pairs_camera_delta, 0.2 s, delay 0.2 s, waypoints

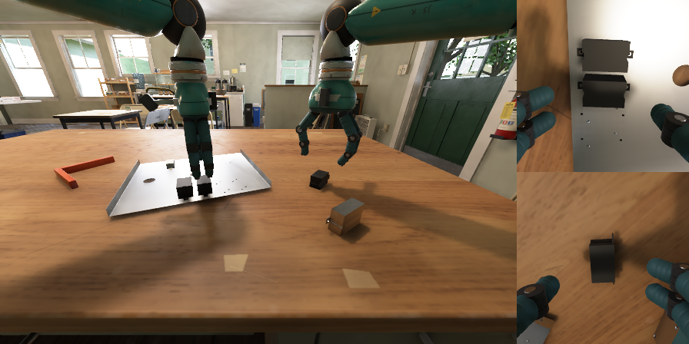R 147 -43 416, 0 92 40, 78 25 -58, 71, tips 0 -45 145, 12 44 147, -12 44 147. L -118 -22 381, 0 91 41, -33 -39 86, 79, tips 0 49 145, 12 -47 146, -12 -47 146. Base. Head 0 24. Camera 211, 0 -91 -41

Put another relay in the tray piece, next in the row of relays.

R: position x=+0 y=+18 z=+8 grip=-30 thumb thumb_x=+0 thumb_y=+17 thumb_z=-2 index index_x=+0 index_y=-14 index_z=-1 middle middle_x=+0 middle_y=-14 middle_z=-1 | L: position x=-1 y=+0 z=+1 rotation rx=-0.1 ry=+0.0 rz=+0.0 grip=+1 thumb thumb_x=+0 thumb_y=+0 thumb_z=+0 index index_x=+0 index_y=+0 index_z=+0 middle middle_x=+0 middle_y=+0 middle_z=+0 | base forward=+0 left=+0 turn_left=+0.0 | head pan=+0.0 tilt=+0.1
